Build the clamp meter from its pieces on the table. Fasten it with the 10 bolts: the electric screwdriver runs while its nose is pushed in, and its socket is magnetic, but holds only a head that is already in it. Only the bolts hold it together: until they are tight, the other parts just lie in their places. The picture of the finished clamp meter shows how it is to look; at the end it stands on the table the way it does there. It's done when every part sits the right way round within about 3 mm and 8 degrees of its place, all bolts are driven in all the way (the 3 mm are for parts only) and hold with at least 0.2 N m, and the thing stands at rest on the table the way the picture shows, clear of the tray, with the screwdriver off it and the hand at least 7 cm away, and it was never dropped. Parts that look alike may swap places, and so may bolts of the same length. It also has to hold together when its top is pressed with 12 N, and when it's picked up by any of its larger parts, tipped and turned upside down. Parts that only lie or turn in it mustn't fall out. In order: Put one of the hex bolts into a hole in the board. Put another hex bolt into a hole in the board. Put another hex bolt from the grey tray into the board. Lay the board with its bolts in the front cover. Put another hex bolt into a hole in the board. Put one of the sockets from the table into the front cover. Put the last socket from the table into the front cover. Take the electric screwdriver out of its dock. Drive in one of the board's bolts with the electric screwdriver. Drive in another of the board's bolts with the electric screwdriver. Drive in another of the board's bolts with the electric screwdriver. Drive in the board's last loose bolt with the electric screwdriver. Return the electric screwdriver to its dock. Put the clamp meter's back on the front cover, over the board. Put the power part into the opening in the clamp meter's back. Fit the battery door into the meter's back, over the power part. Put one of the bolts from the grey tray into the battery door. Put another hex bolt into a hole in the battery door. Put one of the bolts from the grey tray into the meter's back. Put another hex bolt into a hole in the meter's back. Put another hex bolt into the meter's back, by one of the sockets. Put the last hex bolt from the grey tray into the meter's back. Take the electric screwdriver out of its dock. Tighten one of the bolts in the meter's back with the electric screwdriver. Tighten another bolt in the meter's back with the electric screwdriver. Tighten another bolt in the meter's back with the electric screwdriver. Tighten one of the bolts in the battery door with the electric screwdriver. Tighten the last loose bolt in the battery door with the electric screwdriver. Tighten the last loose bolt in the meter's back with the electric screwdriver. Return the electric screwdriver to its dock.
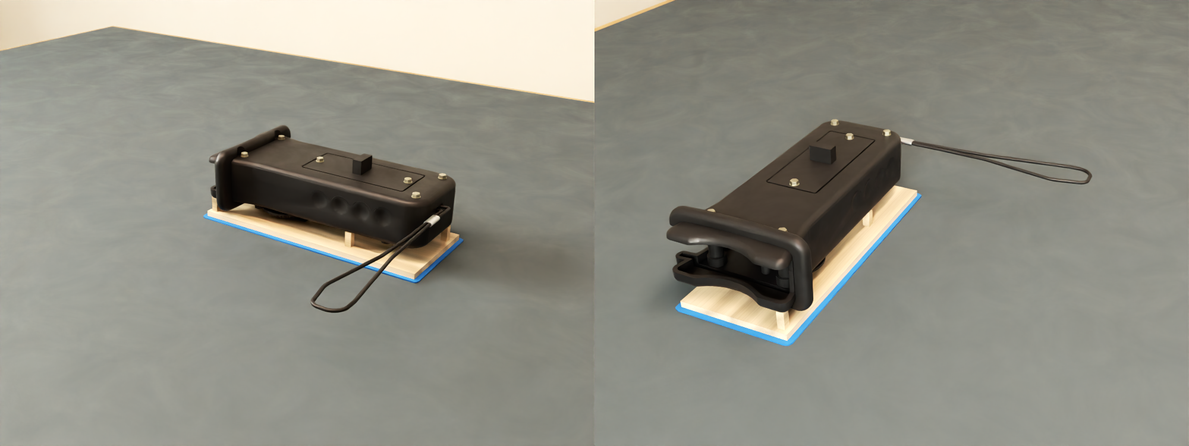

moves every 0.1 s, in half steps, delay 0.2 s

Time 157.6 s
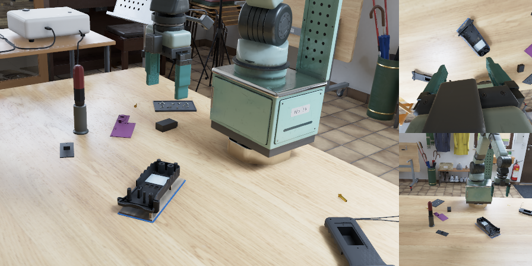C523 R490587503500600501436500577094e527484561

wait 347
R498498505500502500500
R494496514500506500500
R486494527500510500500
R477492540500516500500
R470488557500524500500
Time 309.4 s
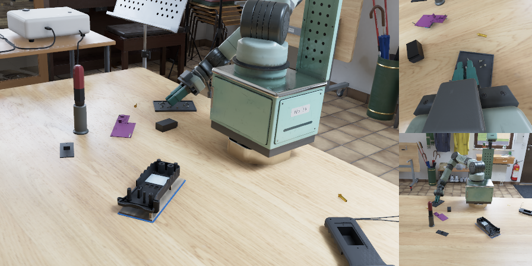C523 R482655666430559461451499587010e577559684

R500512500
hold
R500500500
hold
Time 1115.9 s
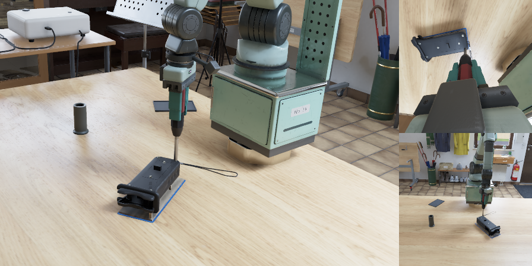C523 R496615536501600500532499595029e527485559

hold
hold
R501508502
hold
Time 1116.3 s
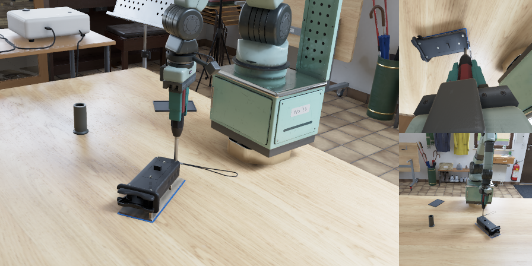C523 R496615536501600501532499595029e527485559

hold
R503508501
hold
hold
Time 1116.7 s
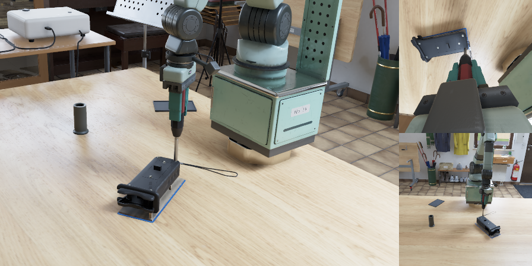C523 R496615536501600501532499595029e527485559

R501508502
hold
hold
hold
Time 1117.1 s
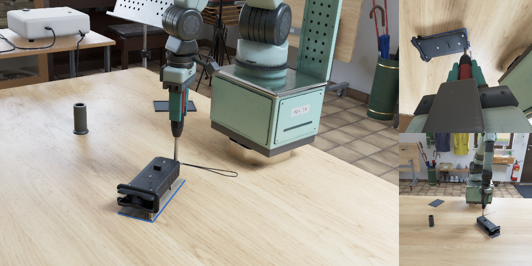C523 R496615536501600500532499595029e526485559

hold
R503508501
hold
hold
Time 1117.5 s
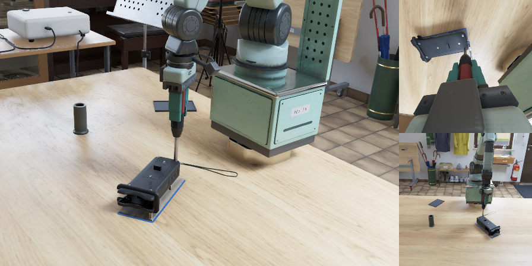C523 R496615536501600501532499595029e526485559

R501508502
hold
R503510501
hold
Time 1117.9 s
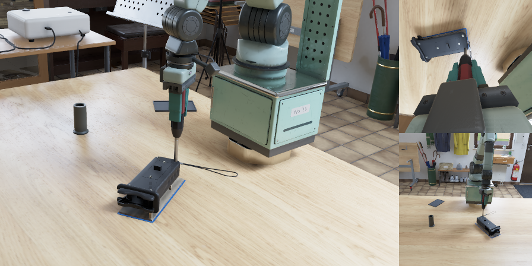C523 R496616536501600500532499595029e526485559

R503508501
R501508502499502498500
hold
hold
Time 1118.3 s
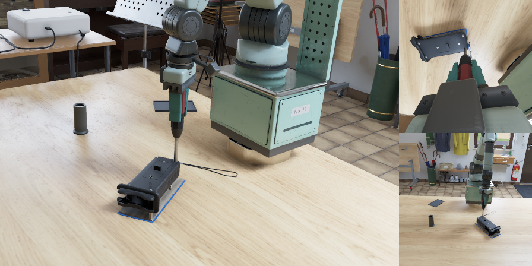C523 R495616536501600500532499595029e526485559

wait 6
R503500501
R500488500
R500484500
R500490500
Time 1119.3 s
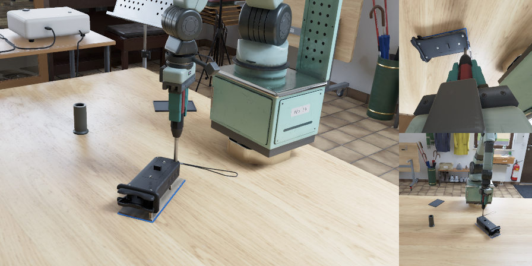C523 R495614536501600500532499595029e527485560

hold
hold
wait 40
R500494500
R498490501
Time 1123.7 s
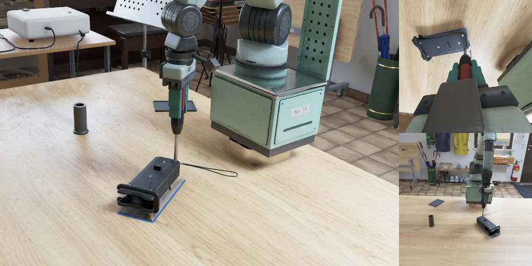C523 R495613536501600500532499595029e527484560

R498484501
R500478500
R498472501
R493468503
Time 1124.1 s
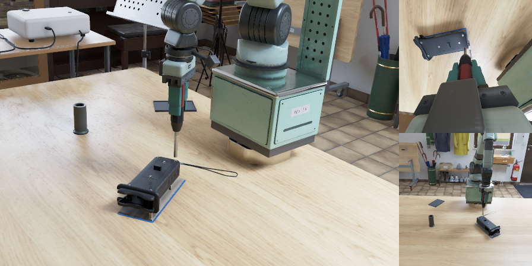C523 R495610536502600500532499595029e529483562

R483462510
R470456517
R457454521
R447454528
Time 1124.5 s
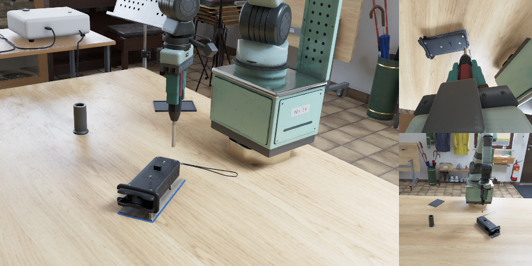C523 R491601538502600500532499595029e532480568

R435454540
R426456549
R420466554
R417476558
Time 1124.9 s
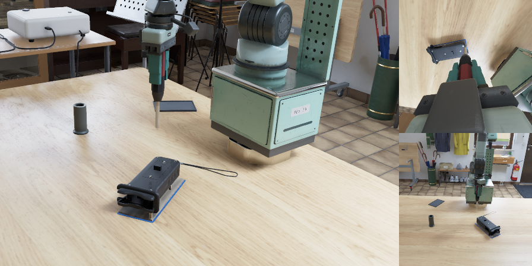C523 R476592548502600500532499595029e530479574

R414486561
R415492563
R417496567
R420498570
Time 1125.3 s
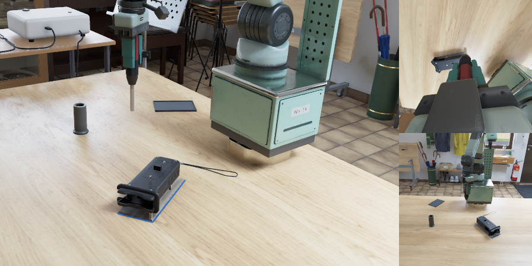C523 R458589561502600500532499595029e522481575

R423500575
R424500577
R424506577
R426512576
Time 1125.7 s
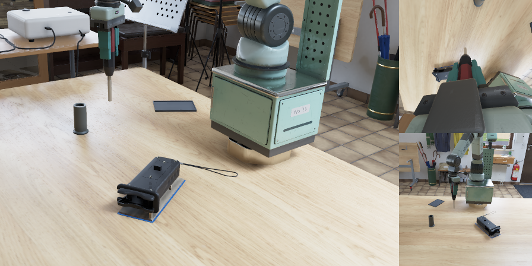C523 R443590575502600500532499595029e510485577

R429520579
R435526578
R444532572
R454536560
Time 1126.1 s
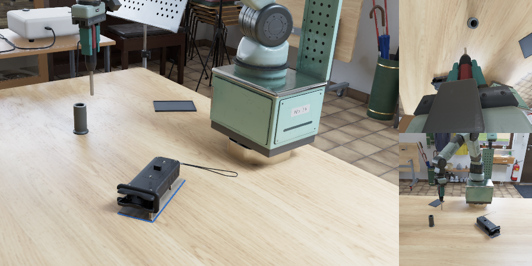C523 R426595594502600500532499595029e496493581

R464534549
R473528540
R483520524
R489516514
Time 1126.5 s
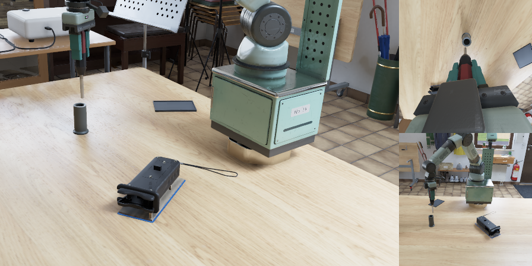C523 R419602604502600500532499595029e487500586

R496506506
hold
R500498500
hold
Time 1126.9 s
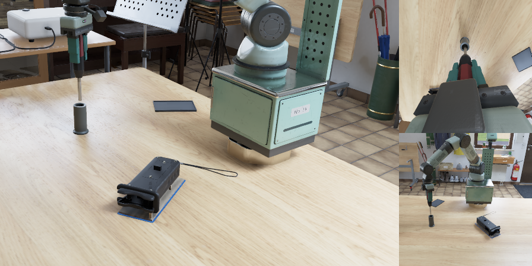C523 R418604605501600500532499595029e485502587

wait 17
R500502500
R500510500
R500522500
R499534498
R499552498
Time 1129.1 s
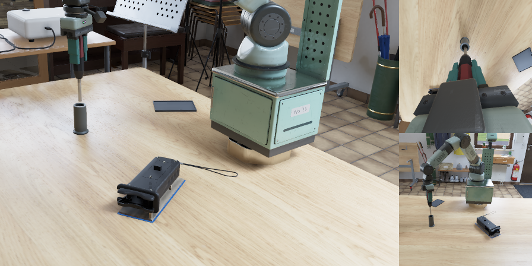C523 R419606605502600500532499595029e484503587

R502566499
R502566499
R500554500
R500540500
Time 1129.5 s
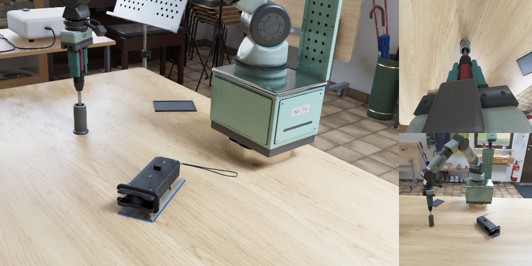C523 R419619605502600500532499595029e479509587

R500526500
R500512500
hold
R498498501
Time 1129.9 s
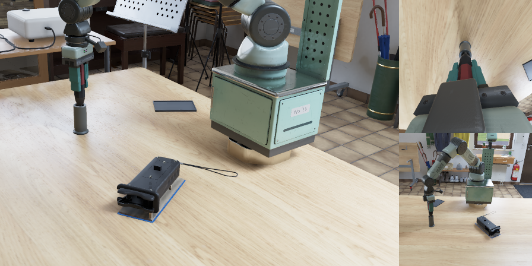C523 R419626605502600500532499595029e476513588

hold
R500498500
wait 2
R500500500
R500506500
R500510500
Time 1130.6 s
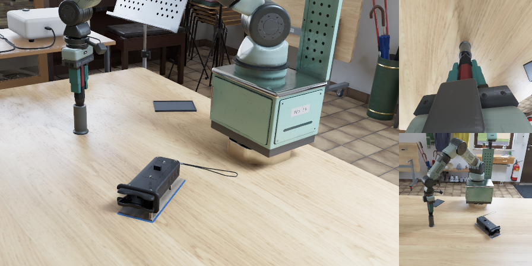C523 R418626605502600500532499595029e476513588

R498510501
R498508501
R500498500
hold
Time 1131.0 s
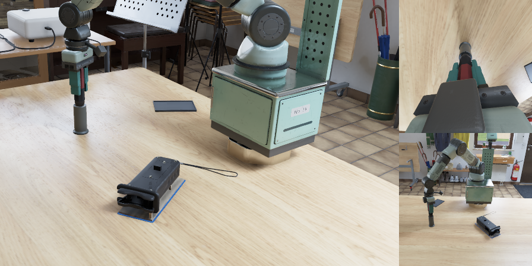C523 R418628605502600500532499595029e475514588

hold
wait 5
R500500500500500500516
hold
hold
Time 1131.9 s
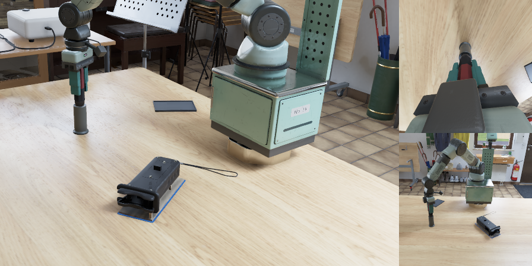C523 R418628605502600500532499595029e475514588

hold
hold
hold
hold
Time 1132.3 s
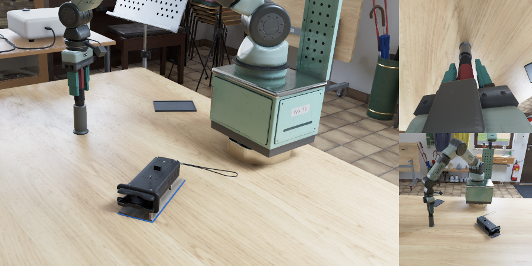C523 R418628605502600500532499595045e475514588

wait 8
R500496500500500500505
R500488500
R499476498
R499462498
R497448499500500500505
R496432500
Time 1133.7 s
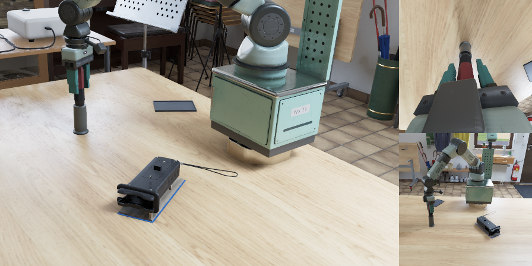C523 R418624605501600500532499595050e477511587

R496428500500500500503
R500434500
R503448501
R502462499
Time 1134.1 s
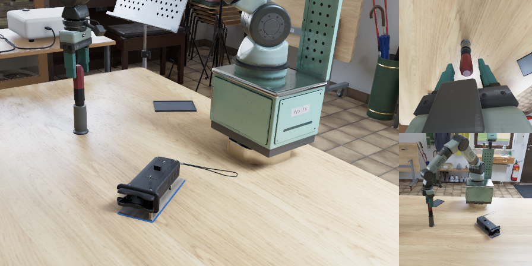C523 R417610605501600500532499595058e483504587

R500478500
R500492500
R500498500500500500504
hold
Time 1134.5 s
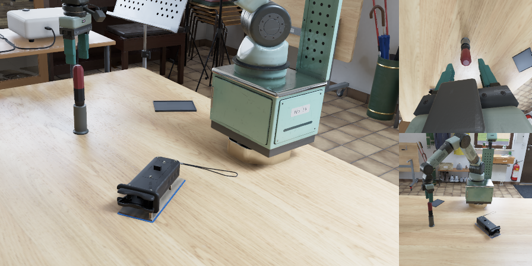C523 R418603605501600500532499595058e485502587

hold
hold
R500502500500500500497
hold
hold
